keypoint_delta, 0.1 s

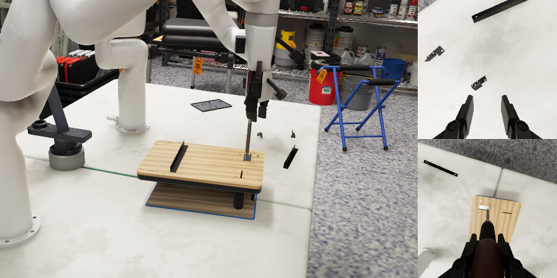R 129 309 1036, -1 100 1, 0 1 -100, 33. L 197 519 1413, 5 100 -6, -68 -1 -73, 45. Camera 610, 2 40 91, 100 -5 0

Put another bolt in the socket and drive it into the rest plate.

R500499500500500466500500533 L514504508489500512482500518
